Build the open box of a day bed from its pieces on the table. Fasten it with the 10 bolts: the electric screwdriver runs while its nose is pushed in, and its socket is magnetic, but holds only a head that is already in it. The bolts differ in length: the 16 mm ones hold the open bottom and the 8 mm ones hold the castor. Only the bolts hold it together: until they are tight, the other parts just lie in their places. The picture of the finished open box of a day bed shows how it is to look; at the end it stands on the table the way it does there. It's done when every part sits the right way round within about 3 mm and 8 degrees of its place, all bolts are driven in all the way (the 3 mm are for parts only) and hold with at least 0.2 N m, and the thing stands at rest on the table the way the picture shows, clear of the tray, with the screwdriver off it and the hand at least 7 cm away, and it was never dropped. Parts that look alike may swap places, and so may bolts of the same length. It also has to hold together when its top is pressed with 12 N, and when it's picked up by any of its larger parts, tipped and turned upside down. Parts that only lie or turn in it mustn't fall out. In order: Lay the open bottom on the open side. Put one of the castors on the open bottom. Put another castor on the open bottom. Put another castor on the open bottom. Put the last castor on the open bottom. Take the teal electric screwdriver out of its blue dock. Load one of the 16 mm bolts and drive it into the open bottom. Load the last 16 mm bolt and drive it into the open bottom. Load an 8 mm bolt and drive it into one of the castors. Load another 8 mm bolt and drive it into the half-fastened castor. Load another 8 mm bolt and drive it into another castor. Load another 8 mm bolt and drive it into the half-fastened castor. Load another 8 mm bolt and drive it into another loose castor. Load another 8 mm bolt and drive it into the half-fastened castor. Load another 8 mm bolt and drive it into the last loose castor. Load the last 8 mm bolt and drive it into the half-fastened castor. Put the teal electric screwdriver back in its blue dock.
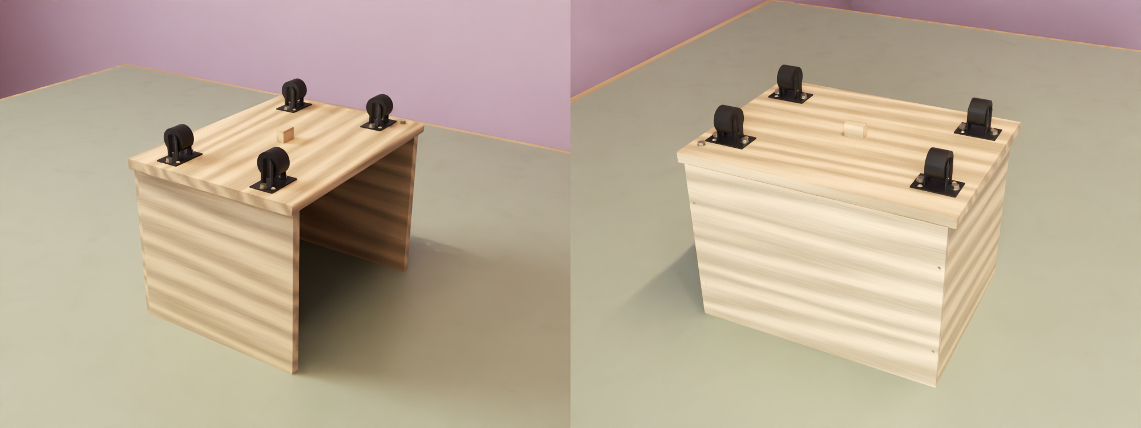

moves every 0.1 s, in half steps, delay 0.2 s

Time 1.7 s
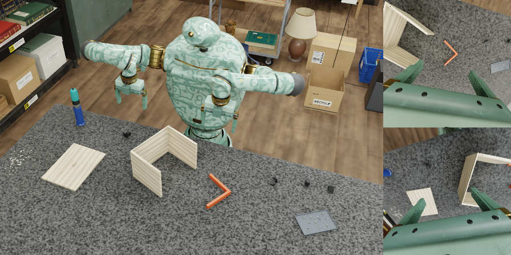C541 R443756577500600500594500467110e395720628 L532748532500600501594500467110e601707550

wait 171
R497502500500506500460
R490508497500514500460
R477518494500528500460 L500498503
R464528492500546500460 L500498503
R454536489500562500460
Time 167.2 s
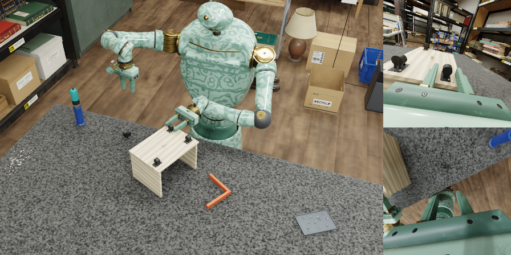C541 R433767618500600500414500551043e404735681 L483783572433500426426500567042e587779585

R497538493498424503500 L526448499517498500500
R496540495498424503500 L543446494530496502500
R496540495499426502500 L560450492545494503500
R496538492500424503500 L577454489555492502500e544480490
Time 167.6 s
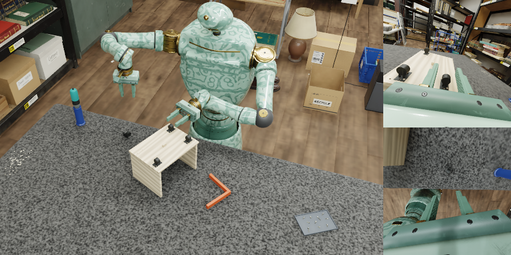C541 R433776616498600498400498495043e404737682 L486774571433507426426493566042e590776582

R496538492499424504500 L586462490560490502500
R496538492499424504500 L593470491562486500500
R496536492499426504500 L596480490560482499500
R496538492499424504500 L600486488560476499500
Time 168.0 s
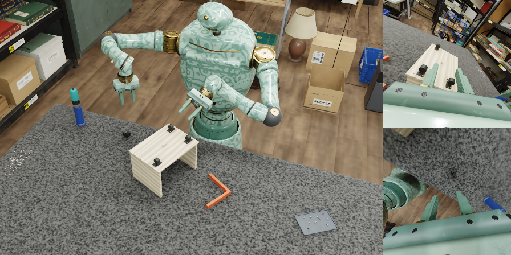C541 R432784615498600498415497448043e404739682 L500766570436531429423470556042e598773581

R497538490499424504500 L604492489561474497500
R497538493500424503500 L606498493560470496500
R497538493502424504500 L606500493556468494500
R495538494501426506500 L605502491556466491500
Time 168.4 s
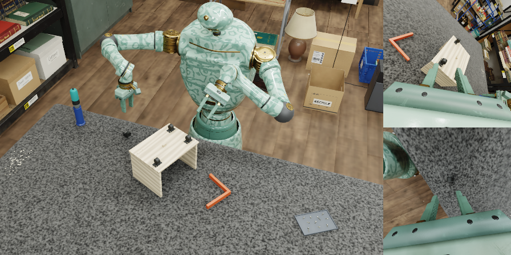C541 R430793613496600496461495408043e404741681 L524763568448563442416451522042e615761580

R495540494501426506500 L607504491554462490500
R496538492501426506500 L609506492551460487500
R497538493501424506500 L609506492550458485500
R497538493501426506500 L609504492547456482500
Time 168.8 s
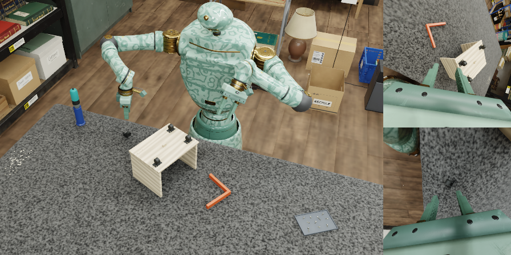C541 R429801611495600495515496401043e404742680 L546764567464584459413454482042e632748585

R496540495502432504500 L608504494544456480500
R496540495502444504500 L605502494541456478500
R498544496502460504500 L598502494538458478500
R500544497500474503500e501506491 L581500497530466479500
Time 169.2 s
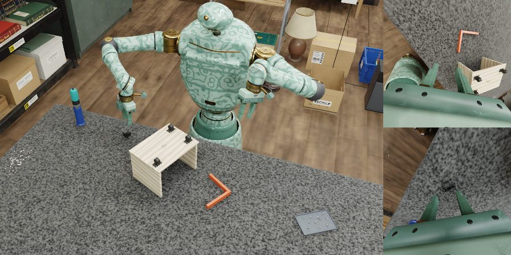C541 R428810610495600494562499421043e404744679 L568765566484597482420477445042e642739591

R498540499 L557500496519476484500
R498532499 L534500497513484489500e507480510
R500522500e502510497 L516502499
R502512501
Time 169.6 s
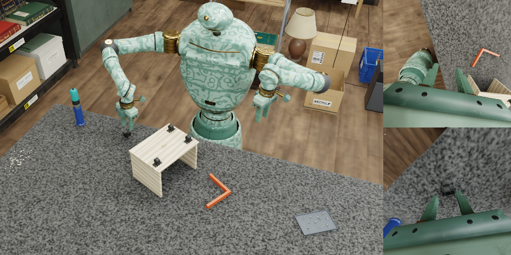C541 R428819609494600494574500432043e405746677 L583765565498600498432498427042e645734595

hold
hold
hold
hold
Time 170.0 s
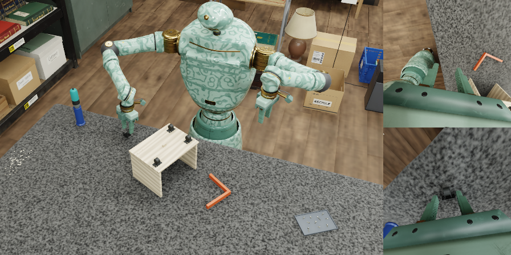C541 R428822609494600494573500432043e405747677 L584765565500600500433500425042e645734595

hold
hold
hold
hold
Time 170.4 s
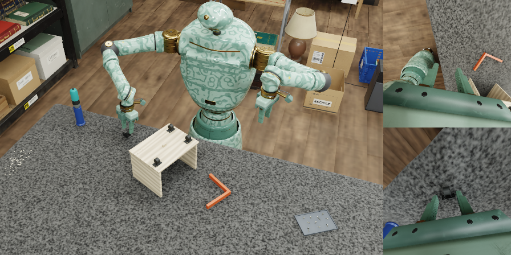C541 R428821609494600494573500432043e405747677 L584765565500600500433500425042e645734595

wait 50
R500504500
R500508500
R502514501
R500518503
R500522503
